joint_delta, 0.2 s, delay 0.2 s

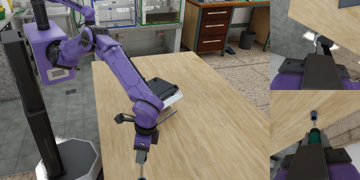R joints 153 49 -76 62 37 -83 -22, 162 -787 241, -7 6 -100, -65 -76 0, 35. L joints 170 49 9 126 -35 -76 57, 400 299 263, 0 0 -100, 0 -100 0, 10. Torso joints 758. Base. Camera -98 -1206 827, 42 73 -55, 86 -51 -1

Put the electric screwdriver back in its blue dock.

R476523525516485554480465 L500500500500500500500500 B500500500
